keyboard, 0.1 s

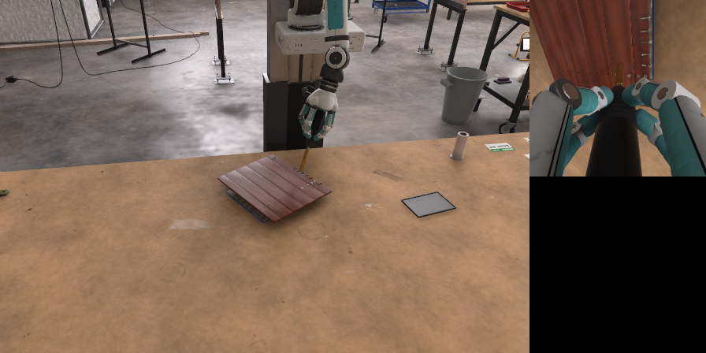R 158 662 1231, -28 92 -26, 91 17 -38, 27, tips 0 -21 147, 20 -7 147, 13 17 146, -13 18 147, -21 -6 146. Base. Camera 864, 0 56 83, 100 0 0

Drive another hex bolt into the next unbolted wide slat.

> a2 r1 s3 k2 e8 l3 x15
